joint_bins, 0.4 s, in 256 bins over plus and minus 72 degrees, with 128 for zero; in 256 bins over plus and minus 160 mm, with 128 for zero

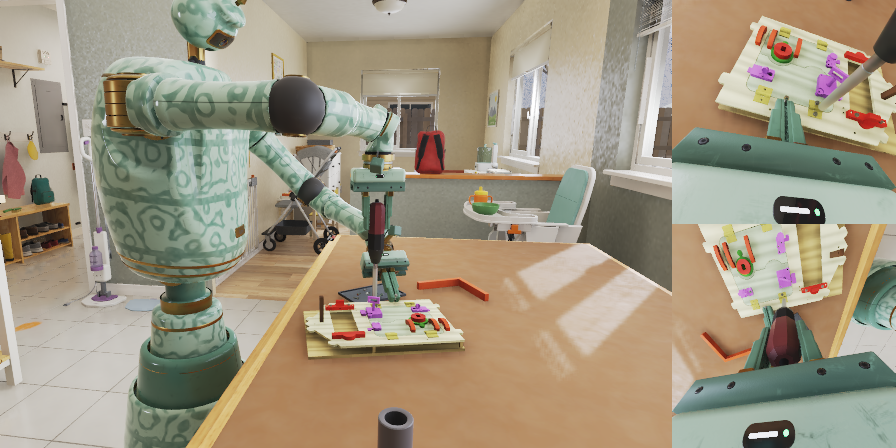R joints 96 17 -95 90 121 -103 -1, 483 -44 215, 0 -1 -100, -96 -26 0, 34. L joints 45 22 -64 74 95 -37 139, 525 -11 38, 28 -78 -56, -94 -34 1, 2. Torso joints 338. Base. Camera 536 -992 410, -15 97 -20, 99 15 0

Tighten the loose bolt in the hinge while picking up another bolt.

127 130 128 128 127 128 126 57 128 128 128 128 128 128 128 0 128 128 128 128
